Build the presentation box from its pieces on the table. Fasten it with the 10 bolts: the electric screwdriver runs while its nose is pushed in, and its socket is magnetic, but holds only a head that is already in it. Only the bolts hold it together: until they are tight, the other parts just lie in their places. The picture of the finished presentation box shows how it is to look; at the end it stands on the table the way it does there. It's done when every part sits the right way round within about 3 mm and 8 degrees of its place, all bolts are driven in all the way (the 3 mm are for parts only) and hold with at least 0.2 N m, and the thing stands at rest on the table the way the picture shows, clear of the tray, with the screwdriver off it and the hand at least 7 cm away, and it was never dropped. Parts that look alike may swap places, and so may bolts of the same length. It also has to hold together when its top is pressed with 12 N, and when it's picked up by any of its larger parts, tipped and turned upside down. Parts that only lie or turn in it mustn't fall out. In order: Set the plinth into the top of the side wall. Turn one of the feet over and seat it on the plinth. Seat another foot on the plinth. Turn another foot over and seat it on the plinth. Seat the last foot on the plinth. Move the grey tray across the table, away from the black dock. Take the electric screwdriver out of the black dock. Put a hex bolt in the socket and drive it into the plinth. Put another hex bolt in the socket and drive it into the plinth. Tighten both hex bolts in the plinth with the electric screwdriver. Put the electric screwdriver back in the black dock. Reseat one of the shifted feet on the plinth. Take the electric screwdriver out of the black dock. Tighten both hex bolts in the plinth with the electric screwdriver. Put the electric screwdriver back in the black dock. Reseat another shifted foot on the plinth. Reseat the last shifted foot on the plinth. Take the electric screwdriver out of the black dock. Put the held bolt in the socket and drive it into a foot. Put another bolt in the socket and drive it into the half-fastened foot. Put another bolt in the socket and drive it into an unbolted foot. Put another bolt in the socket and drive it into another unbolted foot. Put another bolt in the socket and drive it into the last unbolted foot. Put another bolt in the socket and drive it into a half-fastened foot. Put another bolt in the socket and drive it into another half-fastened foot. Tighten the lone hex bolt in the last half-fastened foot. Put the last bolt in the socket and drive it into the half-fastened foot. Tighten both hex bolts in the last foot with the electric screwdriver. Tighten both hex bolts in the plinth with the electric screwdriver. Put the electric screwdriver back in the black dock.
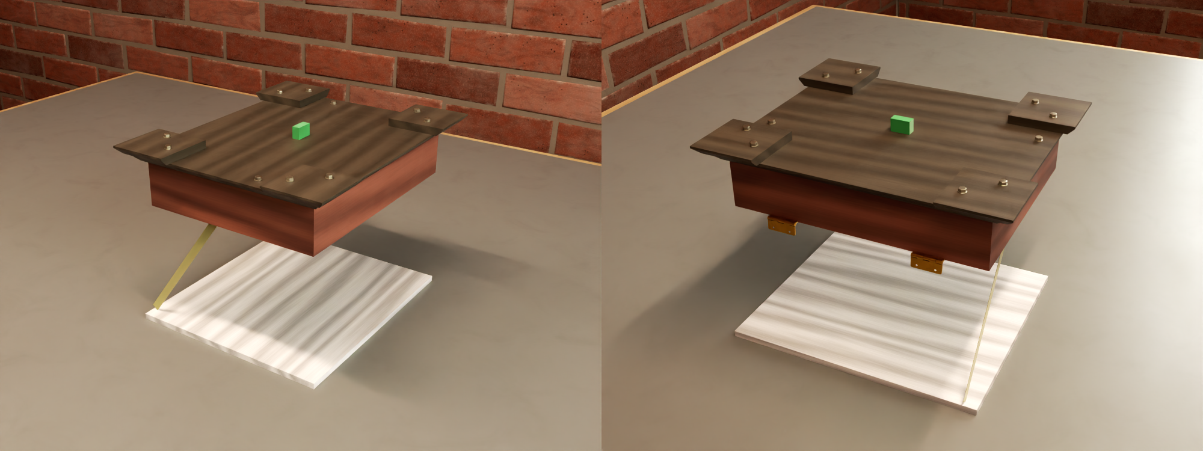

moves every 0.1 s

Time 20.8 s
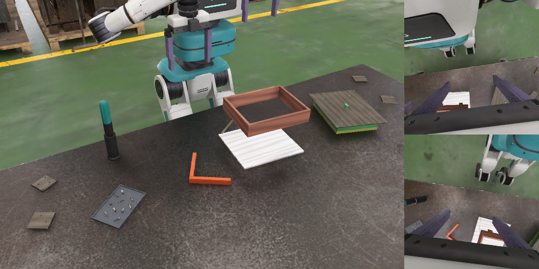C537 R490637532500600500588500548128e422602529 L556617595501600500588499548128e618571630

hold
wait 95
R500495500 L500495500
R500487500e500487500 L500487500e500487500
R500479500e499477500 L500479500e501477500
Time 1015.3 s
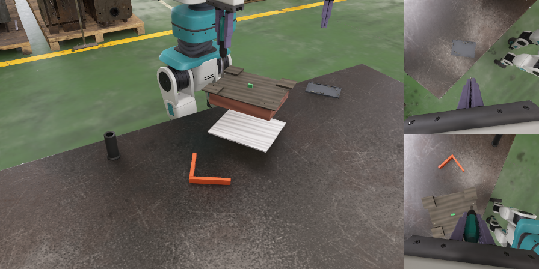C537 R518622537501600499438501579027e443554531 L635640637500600501401500515002e621593707

R496512502501512500500
R499509501
R500504500
hold
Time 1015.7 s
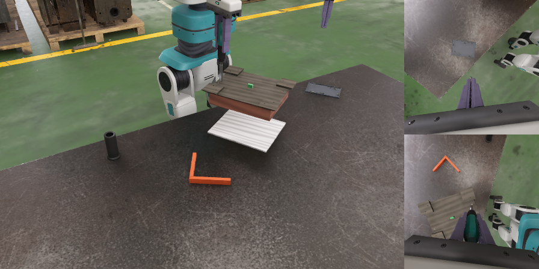C537 R517625537501600500444500583027e442556530 L635640637500600501401500515002e621593707

R500499500
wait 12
R500500500
R500501500
R499501500
R498499499e498497502
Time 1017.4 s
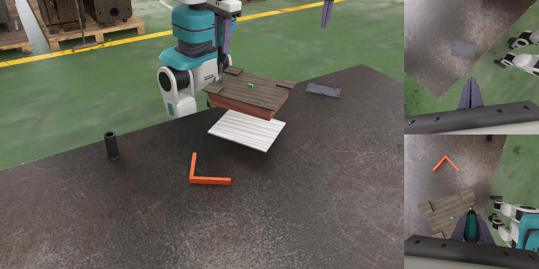C537 R517626537501600500444500583027e442556530 L635640637500600501401500515002e621593707

R496499498
R496499498
R496499498
R497499498
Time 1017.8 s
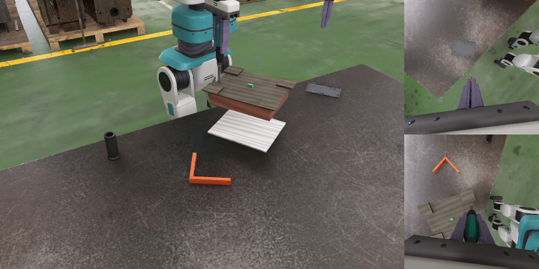C537 R515626536501600500444500583027e440556531 L635640637500600501401500515002e621593707

hold
hold
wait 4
R500500500
R500501500500494500500
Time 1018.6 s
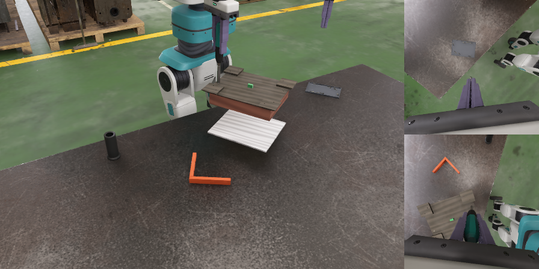C537 R515626536501600500444500583027e440556531 L635640637500600501401500515002e621593707

R500502501500483500500
R500501501499475500500
R500501501500473500500
R500500500500473500500
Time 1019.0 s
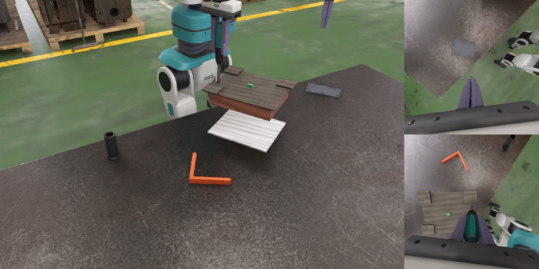C537 R515627536500600500420500560027e440558530 L635640637500600501401500515002e621593707

R499499500500473500500
R499499500500473500500e499501500
R500499499500473500500
R500499499500473500500
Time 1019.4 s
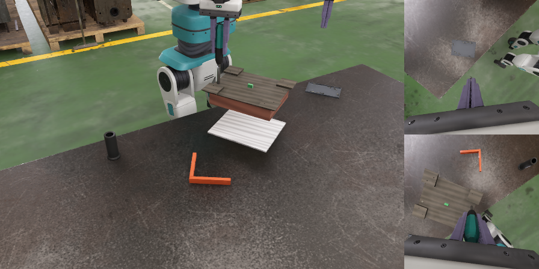C537 R515627536500600500402500522027e440559529 L635640637500600501401500515002e621593707

R501499500499473500500
R501499501499474500500
R500499500499473499500
R500499500500475499500
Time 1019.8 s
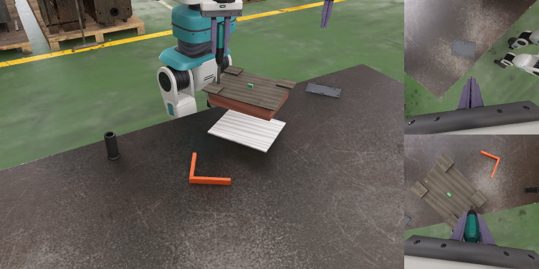C537 R515627536500600500402500481027e440561529 L635640637500600501401500515002e621593707

R500500500500479499500e499500500
R501500500500485499500
hold
hold
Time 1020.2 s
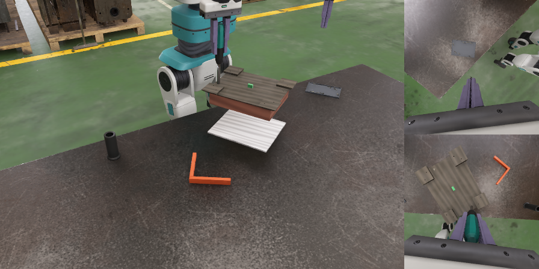C537 R514627536500600500409500459027e440561529 L635640637500600501401500515002e621593707

hold
hold
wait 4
R501499500
hold
